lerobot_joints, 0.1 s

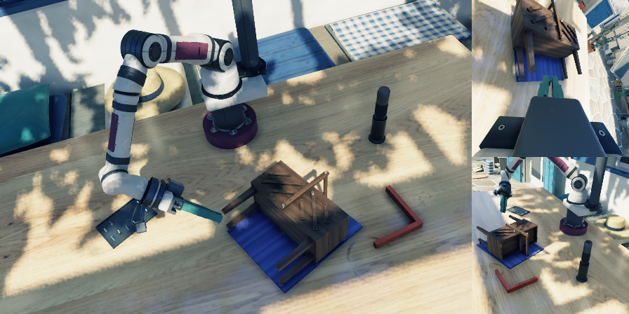R joints 42 48 93 25 89 148, 401 -111 133, 29 76 -58, 82 11 56, 6. Camera 971 -83 947, -67 5 -74, 24 96 -14
{"j1.pos": 42.0, "j2.pos": 47.7, "j3.pos": 92.7, "j4.pos": 25.4, "j5.pos": 89.2, "j6.pos": 148.3, "grip.pos": 8}

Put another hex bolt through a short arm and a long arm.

{"j1.pos": 39.1, "j2.pos": 44.2, "j3.pos": 106.8, "j4.pos": 43.5, "j5.pos": 84.0, "j6.pos": 152.5, "grip.pos": 0}
